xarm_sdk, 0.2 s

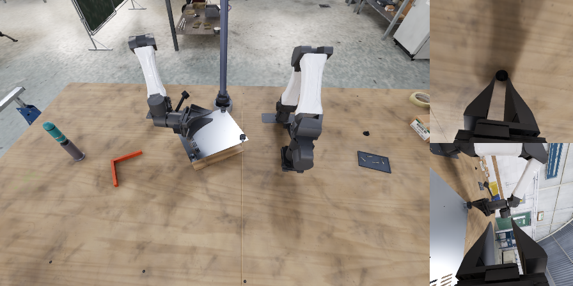R 271 -33 206, 9 100 0, 1 0 100, 38. L 328 282 24, 1 1 -100, 5 100 1, 24. Camera 806 51 719, -62 -8 -78, -8 100 -4
right.set_servo_cartesian([270.6, -33.1, 205.7, 90.0, -0.5, 174.8])
right.set_gripper_position(435)
left.set_servo_cartesian([328.3, 282.5, 23.6, 179.7, 0.4, 176.9])
left.set_gripper_position(267)

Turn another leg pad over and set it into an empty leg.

right.set_servo_cartesian([270.5, -33.4, 205.6, 90.0, -0.5, 174.8])
left.set_servo_cartesian([328.2, 282.5, 21.7, 179.7, 0.4, 176.9])
